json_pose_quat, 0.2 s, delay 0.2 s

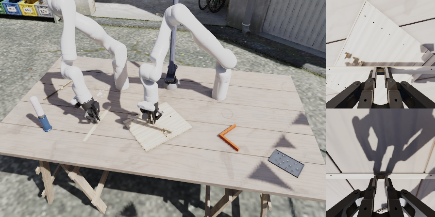R 423 -376 33, 4 25 -97, -99 16 0, 17. L 424 -47 80, 0 0 -100, -21 -98 0, 17. Camera 1323 159 1017, -72 -12 -68, -16 99 0
{"right": {"position": [0.423, -0.376, 0.033], "rotation": [0.099, -0.641, 0.757, 0.084], "gripper": 0.017}, "left": {"position": [0.424, -0.047, 0.080], "rotation": [0.000, 0.994, -0.106, 0.001], "gripper": 0.017}}

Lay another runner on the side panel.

{"right": {"gripper": 0.000}, "left": {"position": [0.382, -0.061, 0.080], "rotation": [0.001, 0.989, 0.146, -0.003], "gripper": 0.000}}
